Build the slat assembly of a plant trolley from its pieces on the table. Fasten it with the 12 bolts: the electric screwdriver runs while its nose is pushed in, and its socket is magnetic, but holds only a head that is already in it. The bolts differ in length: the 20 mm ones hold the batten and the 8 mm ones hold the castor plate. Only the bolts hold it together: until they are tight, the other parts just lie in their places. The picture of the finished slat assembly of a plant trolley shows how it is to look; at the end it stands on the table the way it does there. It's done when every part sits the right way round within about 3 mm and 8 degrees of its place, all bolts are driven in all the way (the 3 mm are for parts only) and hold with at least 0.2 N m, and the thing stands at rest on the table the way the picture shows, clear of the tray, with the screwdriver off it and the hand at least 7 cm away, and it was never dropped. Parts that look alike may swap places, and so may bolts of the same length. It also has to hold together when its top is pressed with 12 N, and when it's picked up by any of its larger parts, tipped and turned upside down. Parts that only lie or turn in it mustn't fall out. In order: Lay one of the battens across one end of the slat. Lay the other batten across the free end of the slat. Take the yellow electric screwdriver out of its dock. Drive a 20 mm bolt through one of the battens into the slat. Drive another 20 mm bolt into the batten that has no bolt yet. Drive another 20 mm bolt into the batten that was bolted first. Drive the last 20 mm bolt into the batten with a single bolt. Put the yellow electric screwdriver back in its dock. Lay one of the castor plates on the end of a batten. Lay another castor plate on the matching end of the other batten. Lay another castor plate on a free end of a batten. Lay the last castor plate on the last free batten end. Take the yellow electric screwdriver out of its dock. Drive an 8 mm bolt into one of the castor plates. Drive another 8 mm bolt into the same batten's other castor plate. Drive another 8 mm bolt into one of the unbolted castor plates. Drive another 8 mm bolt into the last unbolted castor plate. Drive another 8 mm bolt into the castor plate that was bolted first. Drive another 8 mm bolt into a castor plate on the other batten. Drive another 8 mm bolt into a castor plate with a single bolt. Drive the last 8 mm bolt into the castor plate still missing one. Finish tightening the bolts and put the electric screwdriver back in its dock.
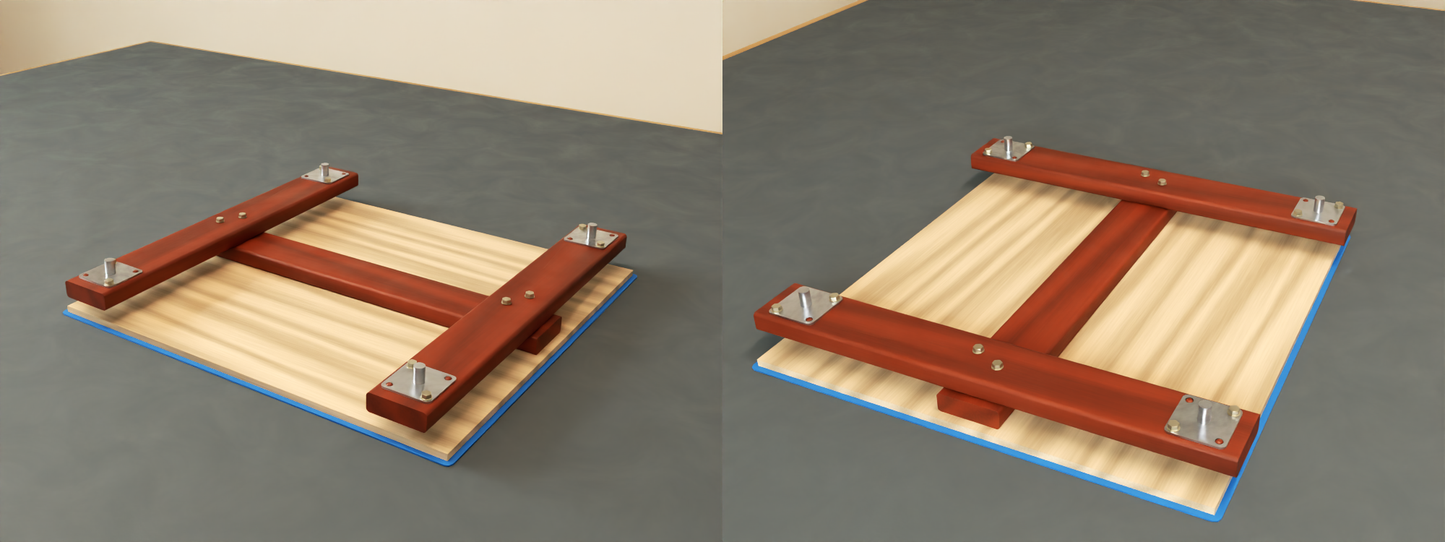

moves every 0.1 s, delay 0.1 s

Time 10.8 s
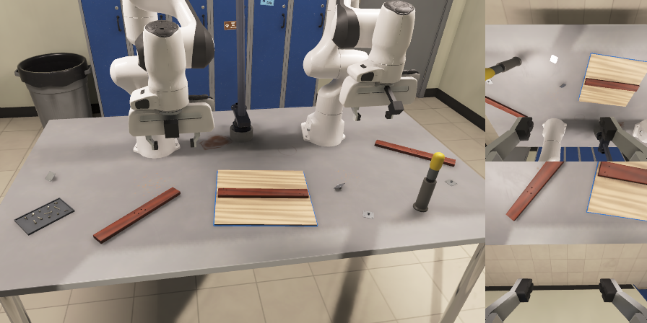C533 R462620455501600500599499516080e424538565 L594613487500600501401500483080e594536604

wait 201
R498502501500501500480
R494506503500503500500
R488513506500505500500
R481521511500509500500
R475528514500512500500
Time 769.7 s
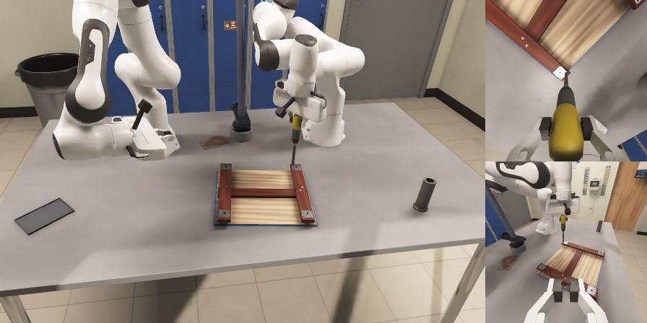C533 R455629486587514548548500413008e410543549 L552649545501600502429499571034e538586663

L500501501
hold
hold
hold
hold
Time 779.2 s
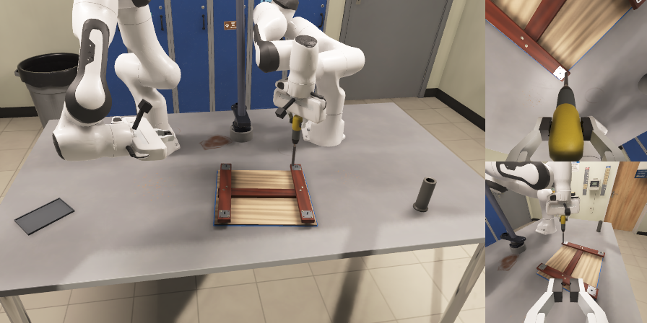C533 R455629486587514548548500413008e410543549 L552649545500600501430499571034e539586664

hold
hold
hold
hold
hold
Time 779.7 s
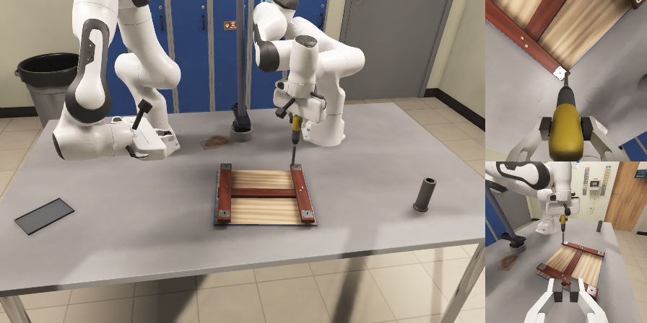C533 R455629486587514548548500413008e410543549 L552649545500600501430499571034e539586664

hold
hold
hold
hold
hold
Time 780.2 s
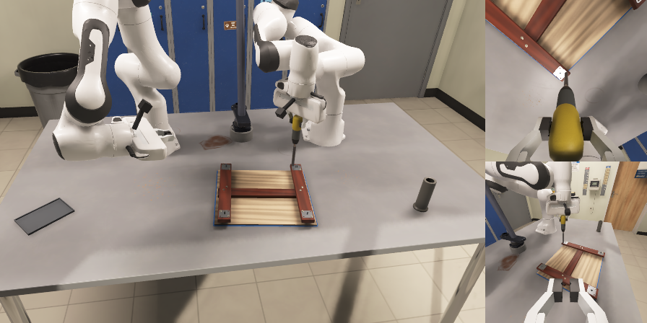C533 R455629486587514548548500413008e410543549 L552649545500600501430499571034e539586664

hold
L499499500
L499497500
L500495500
L500494500
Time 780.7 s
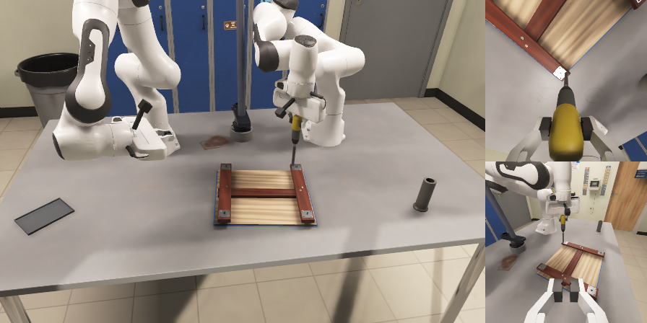C533 R455629486587514548548500413008e410543549 L552649545501600501430500571034e539587664

L500494500
L500493500500501500500
L502491498500503500500
L505488495500509500500
L508486492500516500500e497491491
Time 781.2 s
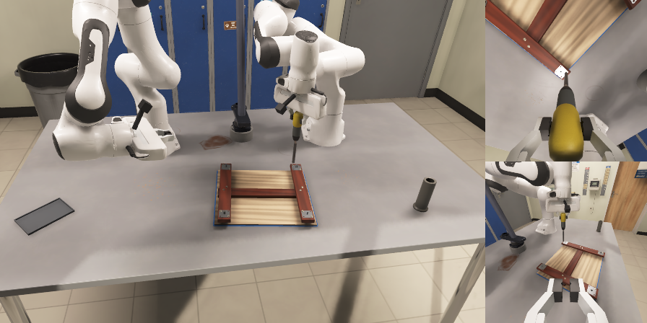C533 R455629486587514548548500413008e410543549 L553644544501600501434500575034e539585663

L510488489500522500500
L512493487500524500500
L509500490500519500500
L506505493500512500500
L502507497
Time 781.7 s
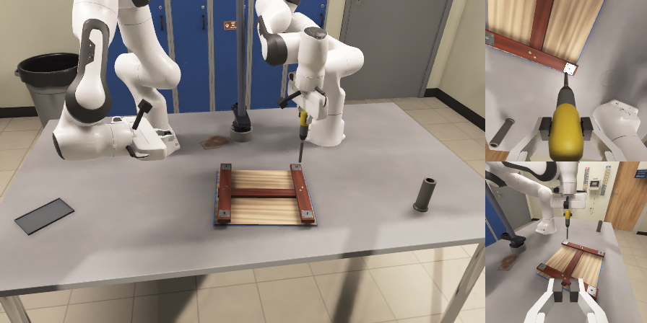C533 R455629486587514548548500413008e410543549 L557642539500600501465499594034e538578657

L501506499
L500503500
hold
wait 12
L500500500
L500503501
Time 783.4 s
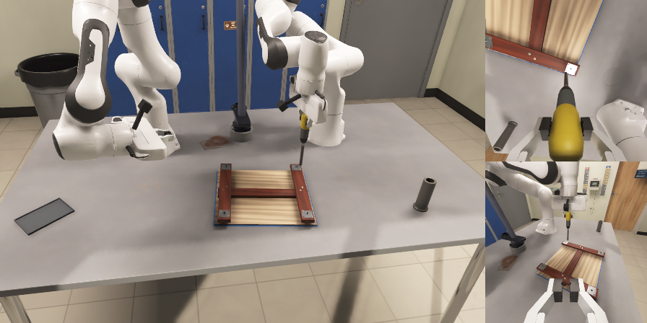C533 R455629486587514548548500413008e410543549 L558644539500600501465499594034e538578656

L500506502
L500507501
L500507501
L500505500
L500504500
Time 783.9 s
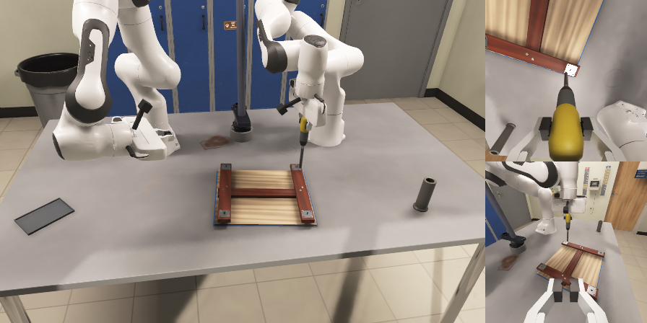C533 R455629486587514548548500413008e410543549 L558648539500600501465499594034e538578656

L501503500
L501504501
L501505501
L500506501
L500506501
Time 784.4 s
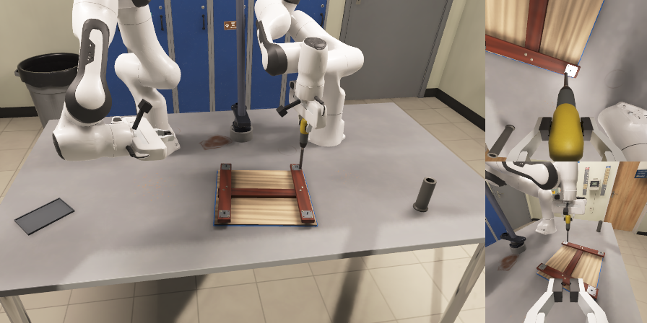C533 R455629486587514548548500413008e410543549 L558649540500600501466499594034e538578656

L500507501
L500505501500501500500
hold
hold
hold
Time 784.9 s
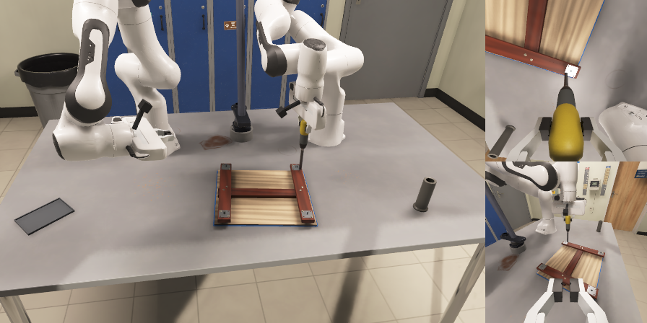C533 R455629486587514548548500413008e410543549 L558650540501600501466500594034e538578656

hold
hold
hold
hold
hold
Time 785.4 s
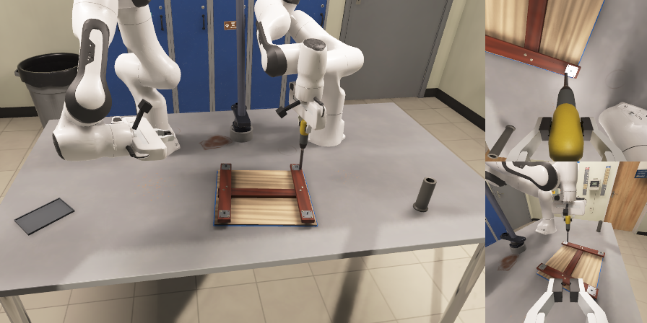C533 R455629486587514548548500413008e410543549 L558650540501600501466500594034e538578656

hold
hold
hold
hold
hold
